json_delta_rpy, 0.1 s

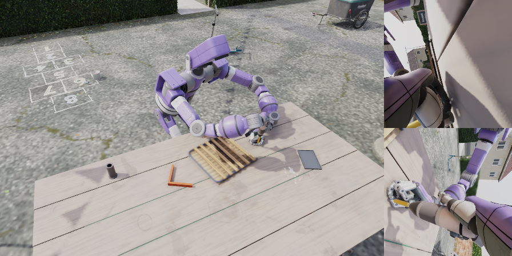R 620 75 195, 51 62 -60, -77 64 0, 0, tips 71 93 79, 21 35 82, 5 37 72, -12 43 47. L 562 69 5, 54 -71 -45, 80 60 0, 0, tips 18 -41 106, 19 -54 108, 7 -44 68, -10 -42 60. Base. Camera 1062 -961 1063, -55 53 -64, 70 72 -1

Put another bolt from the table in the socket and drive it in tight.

{"right": {"position": {"x": -1.6, "y": -1.0, "z": -3.5}}, "left": {"position": {"x": 0.0, "y": 0.0, "z": -0.6}}}
